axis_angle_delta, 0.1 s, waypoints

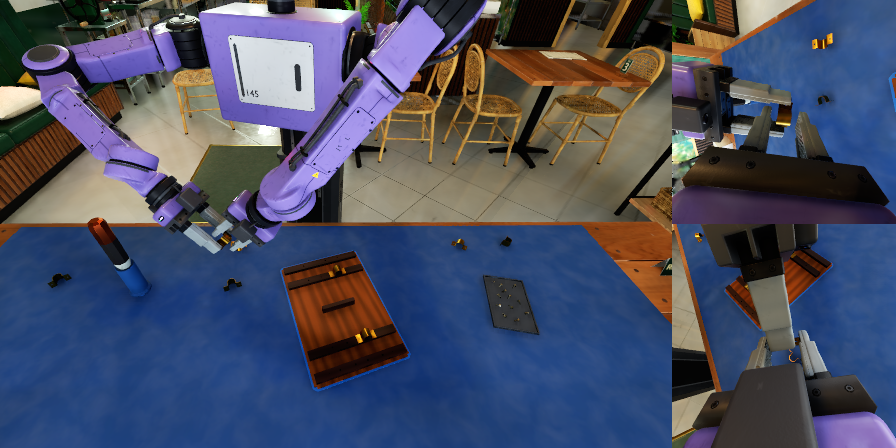R 441 -12 166, 0 70 -71, 100 0 0, 41. L 441 9 176, 0 -71 -71, 0 71 -71, 36. Base. Camera 825 335 634, -72 -18 -68, -26 96 2

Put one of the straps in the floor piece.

right position: 0.0 -0.1 0.0; rotation: 0.58 0.80 0.16 0.3; gripper: 3.1
left position: 0.0 0.0 0.0; rotation: -0.45 -0.68 0.57 0.1; gripper: 0.0
base: 0.0 0.0 0.0
